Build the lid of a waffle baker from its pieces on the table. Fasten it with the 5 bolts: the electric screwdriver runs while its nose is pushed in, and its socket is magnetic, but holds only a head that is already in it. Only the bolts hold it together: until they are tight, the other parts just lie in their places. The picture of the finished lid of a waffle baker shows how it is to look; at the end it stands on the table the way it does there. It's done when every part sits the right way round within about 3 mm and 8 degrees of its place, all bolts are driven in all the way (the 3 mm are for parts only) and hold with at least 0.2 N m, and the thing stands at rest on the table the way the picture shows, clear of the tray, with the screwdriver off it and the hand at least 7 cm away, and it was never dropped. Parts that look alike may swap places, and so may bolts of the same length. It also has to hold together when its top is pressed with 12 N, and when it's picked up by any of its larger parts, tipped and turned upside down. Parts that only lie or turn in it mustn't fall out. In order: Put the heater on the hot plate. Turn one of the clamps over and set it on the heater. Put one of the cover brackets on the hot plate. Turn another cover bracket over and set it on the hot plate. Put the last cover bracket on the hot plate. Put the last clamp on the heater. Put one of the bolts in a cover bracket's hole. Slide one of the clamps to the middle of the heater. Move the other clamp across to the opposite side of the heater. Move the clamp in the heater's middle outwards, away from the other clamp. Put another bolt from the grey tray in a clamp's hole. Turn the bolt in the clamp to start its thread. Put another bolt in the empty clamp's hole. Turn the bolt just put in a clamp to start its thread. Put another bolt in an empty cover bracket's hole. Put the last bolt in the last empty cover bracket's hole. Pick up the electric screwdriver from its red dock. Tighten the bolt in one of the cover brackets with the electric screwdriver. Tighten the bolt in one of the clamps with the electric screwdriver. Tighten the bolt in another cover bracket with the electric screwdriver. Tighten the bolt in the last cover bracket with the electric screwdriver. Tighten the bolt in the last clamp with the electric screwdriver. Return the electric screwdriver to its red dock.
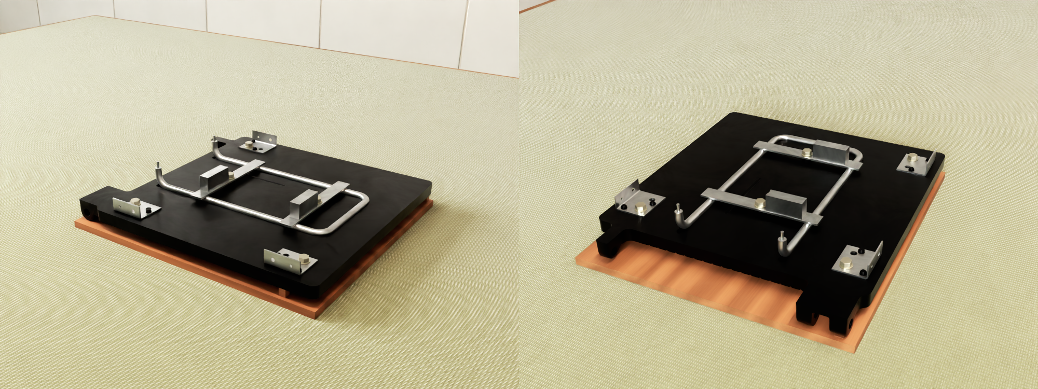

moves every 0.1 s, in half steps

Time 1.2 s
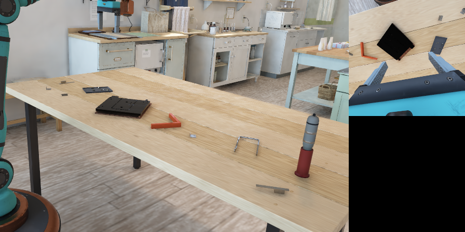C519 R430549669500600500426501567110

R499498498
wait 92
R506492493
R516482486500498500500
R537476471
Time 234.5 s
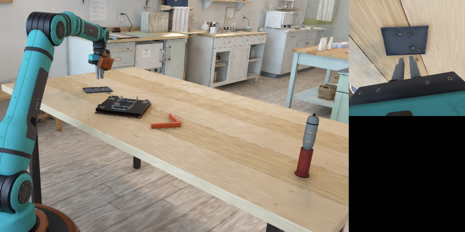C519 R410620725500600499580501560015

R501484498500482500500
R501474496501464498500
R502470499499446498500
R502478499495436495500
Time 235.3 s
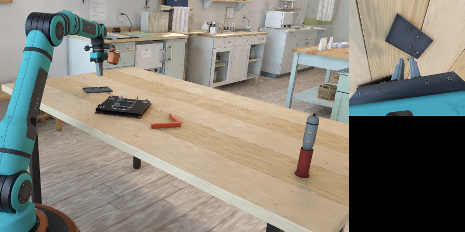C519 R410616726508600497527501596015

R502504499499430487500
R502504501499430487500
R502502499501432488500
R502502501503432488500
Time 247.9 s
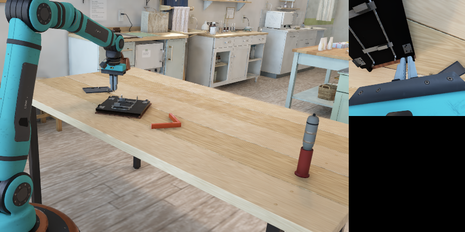C519 R436622679502600508402500520006

R528492439479570507500
R528492439481570509500
R526494439480568511500
R525494441482568514500
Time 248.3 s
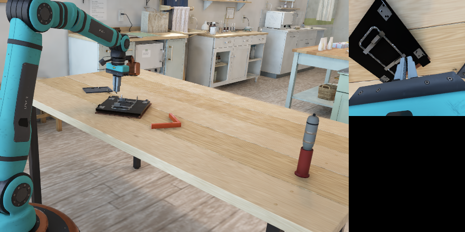C519 R441621667496600495422500563006

R525494441483568516500
R525492441485568517500
R525492441486568519500
R525492441488568520500
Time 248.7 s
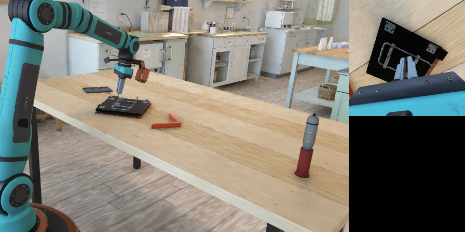C519 R446620657482598491455500589006

R527494443492568521500
R527500443494568521500
R526506445495566524500
R522520450497558524500
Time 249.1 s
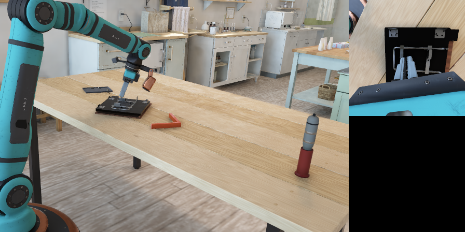C519 R450621648467594498495500600006

R517528461500548523500
R511530474501532517500
R506526487501518511500
R502516494501508504500
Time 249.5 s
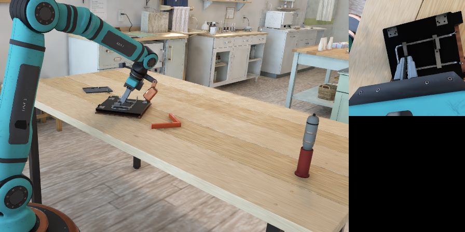C519 R452626644458590506514500599006

hold
hold
hold
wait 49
R494488498
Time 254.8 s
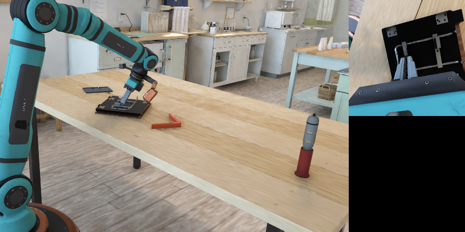C519 R452627644458590506515500599006

R487472496
R465460490
R439462481
R416476474
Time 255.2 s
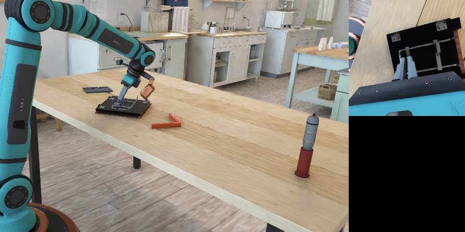C519 R447621642458590506515500599006

R404492471499500502500
R415510476
R438526483
R463534490
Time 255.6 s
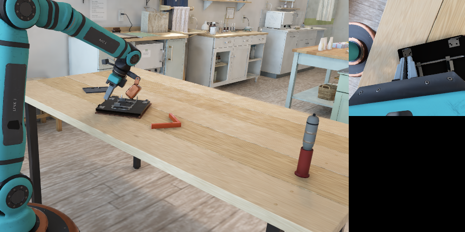C519 R433623638457590506515500599006

R483532495
R493522496
hold
hold
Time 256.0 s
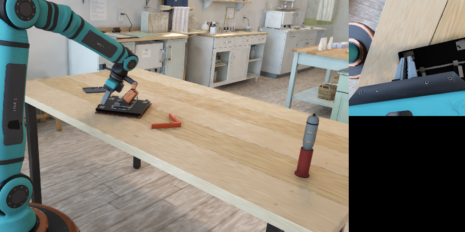C519 R430627638457590506515501599006

hold
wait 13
R498500499
R499502498
R499504498
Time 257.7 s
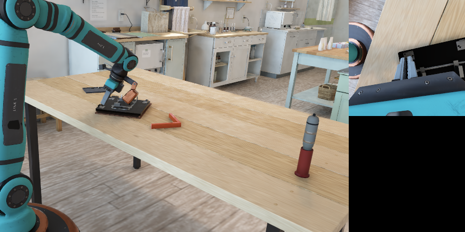C519 R430628638457590506515501599006

R499504498
R499504498
R499504498
R499502498
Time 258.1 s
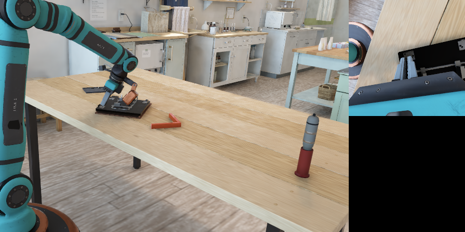C519 R430629637457590506515501599006

R498502499
hold
R498502499
hold
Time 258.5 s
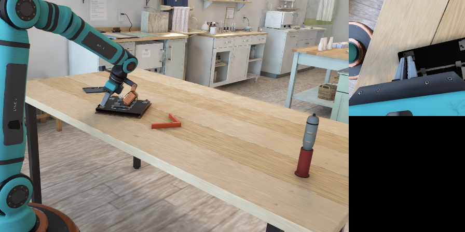C519 R430630638457590506515501599006

R499502498
R501502498
R501502498
R501502498
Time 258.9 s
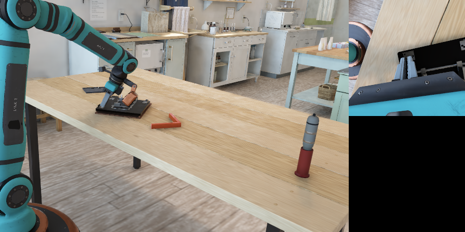C519 R430630638457590506515501599006

R499502498
R499502498
R499502498
R498502499
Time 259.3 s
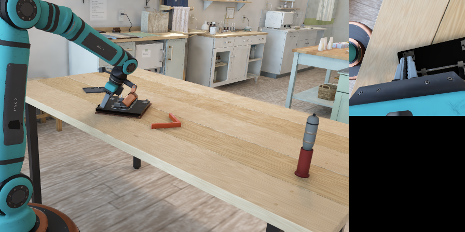C519 R430631637457590506515500599006

R498502499
R499498498
hold
hold
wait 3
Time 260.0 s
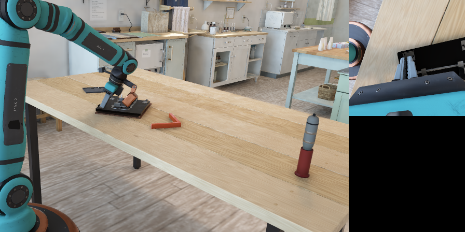C519 R430631637457590506515500599006

R501498498500500500514
R501498498500500500507
hold
hold
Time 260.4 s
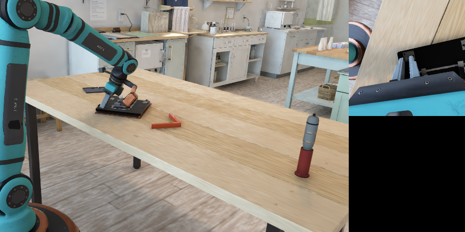C519 R430631637457590506515500599013

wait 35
R498492499
R498484499
R500474500500494494500
R506468502500482485504
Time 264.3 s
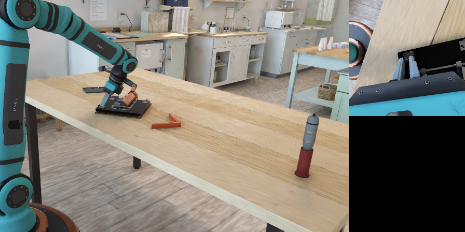C519 R430630638457590506515500599013

R511468505500466479500
R518478509500450477505
R520488510502440480500
R523494513504434480504
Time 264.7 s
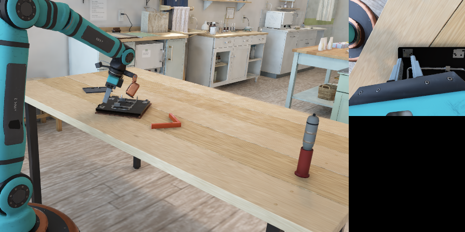C519 R433625639469595496488500599022

R522494510505432483500
R521494512505432483504
R522496510506434485500
R522496510508434486504
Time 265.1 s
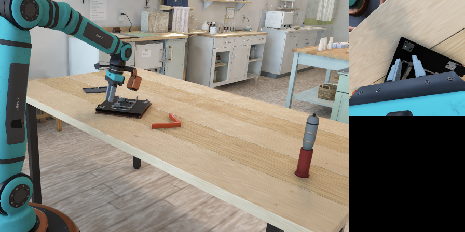C519 R437625641482598489449500586030

R522496510512432487500
R524498511513432489504
R523498508513432489500
R524500509513434491503
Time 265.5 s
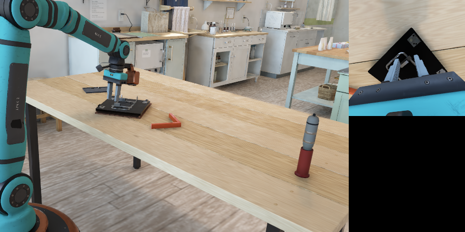C519 R441625643494599491418500558038

R520500510515436492500
R520502510514440494500
R516506509512450495500
R513508506507464498500
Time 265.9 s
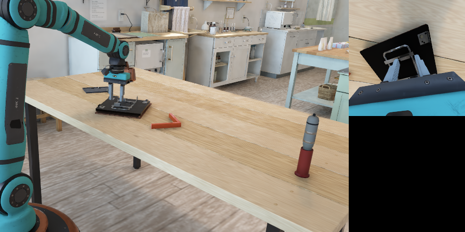C519 R444625645500600497404500528041

R508508502504480499500
hold
hold
hold
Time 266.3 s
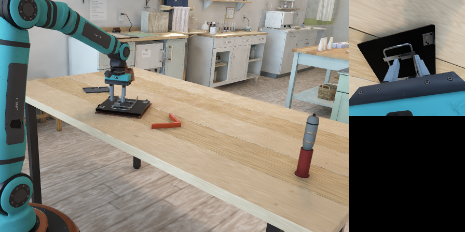C519 R445627646500600500401501515041

R499498498500500500500
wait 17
R501498498
R500506494
R500516492500502500497
R501522490500502500507
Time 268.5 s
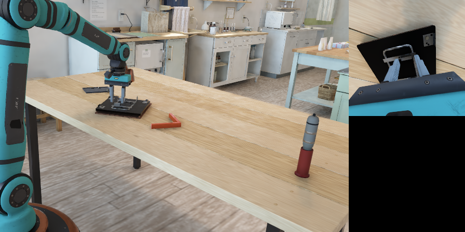C519 R445628645500600500401500515038

R500520492
hold
R499504498
hold
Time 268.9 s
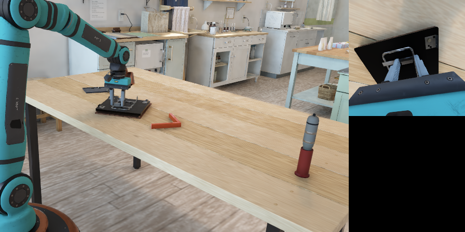C519 R446631644500600500401500516038

R501498498500500500462
hold
hold
hold
R498498499
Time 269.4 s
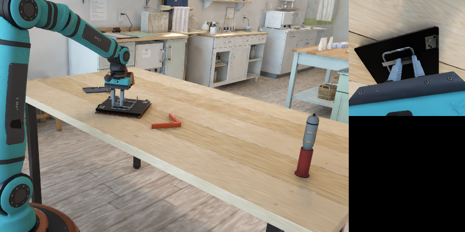C519 R446631644500600500401500516027

hold
hold
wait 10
R500490506
R501480519
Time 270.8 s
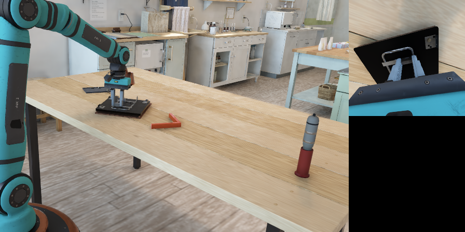C519 R445631645500600500401500516027

R504478537
R507484550
R507498548
R504508537
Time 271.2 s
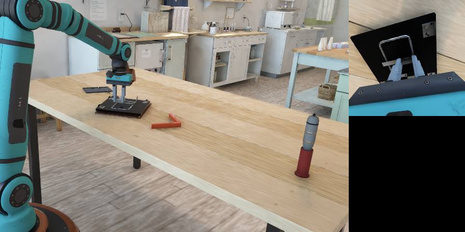C519 R447628652500600499401500516027

R503510519502500501500
hold
R500498500
hold
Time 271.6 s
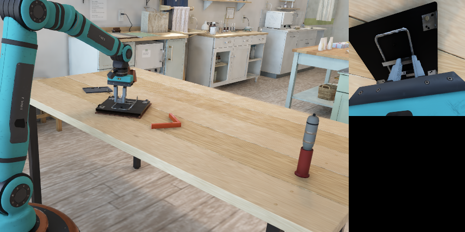C519 R447630655500600500401500516027

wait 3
R500498500
R502498501
R502500501
R500502500
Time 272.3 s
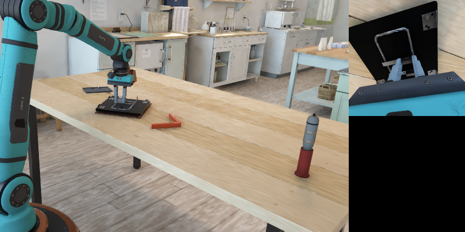C519 R447630655500600500401500516027

R498504499
hold
R501502498
R501502498
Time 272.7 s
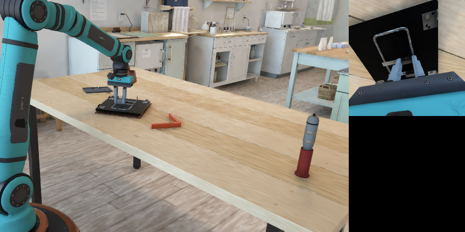C519 R447631655500600500401500516027

R501504498
R499498498
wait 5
R501498498500500500514
R501498498500500500513
hold
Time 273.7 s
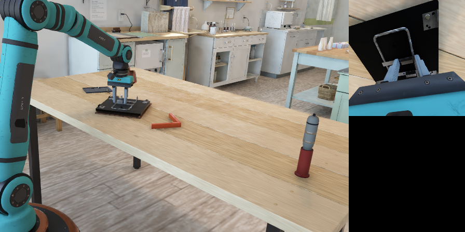C519 R447631655500600500401500516041

hold
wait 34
R499490498
R499482498
R498472499
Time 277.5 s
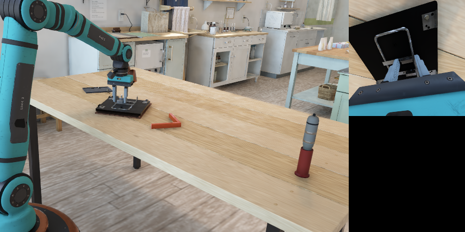C519 R447629655500600500401500516040

R500468500
R503468518
R507474541500502500504
R508484560
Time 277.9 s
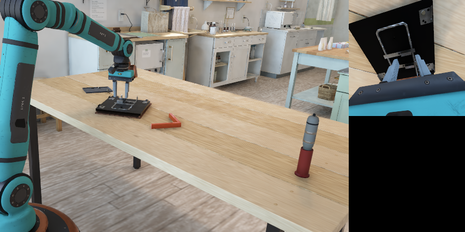C519 R448625660500600500401500517044

R507498562500504500500
R506506545
R503512526
R501510511
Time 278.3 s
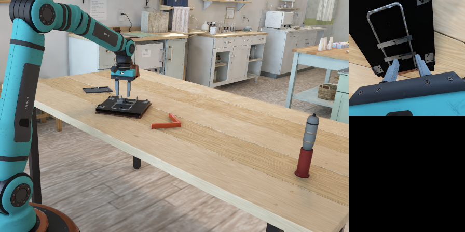C519 R449626667500600500402500518044

R499504502502500501503
R500500500
R501498498502500501494
hold
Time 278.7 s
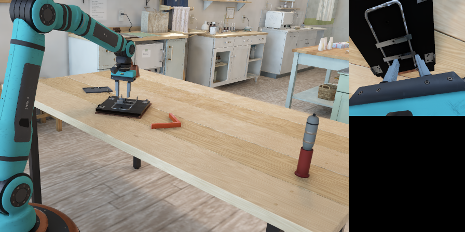C519 R449627668500600500402500518041

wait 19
R499498498
R498508493
R497516489500500500496
R499520489
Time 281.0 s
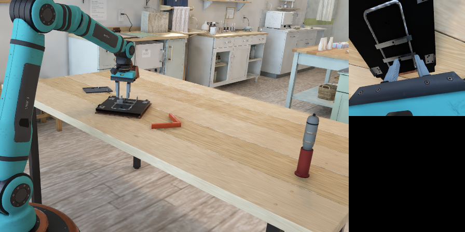C519 R449628667500600501402500518037

R500516492
hold
R499502496
R499498498500500500463
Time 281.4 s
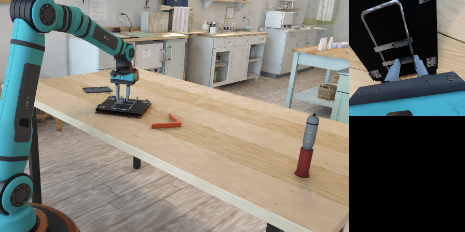C519 R449631667500600500402500518037

hold
hold
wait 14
R501496496
R498482491
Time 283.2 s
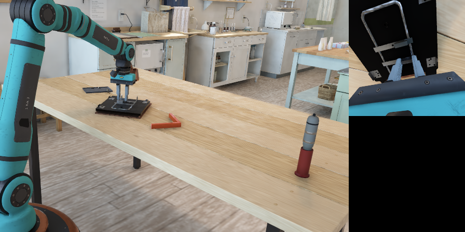C519 R448631667500600500402500518027

R497464481
R492452454500498500500
R488454426498498499500
R487466407498496499500
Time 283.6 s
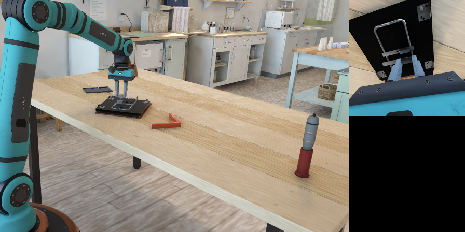C519 R447624658500600500401500517027

R487482405
R489504420498496501500
R492522442
R497530468
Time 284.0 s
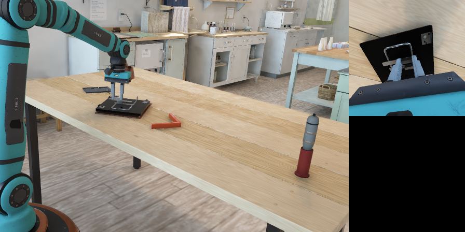C519 R445625645500600499401500515027

R500530485
R500518494
hold
hold
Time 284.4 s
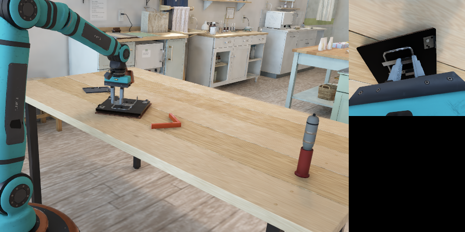C519 R445628644500600499401500515027

hold
hold
R500498500
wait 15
R501500498
R500504500
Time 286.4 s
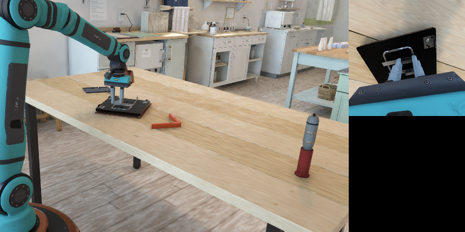C519 R445629644500600499401500515027

R500506500
R500506500
R501504498
R501504498
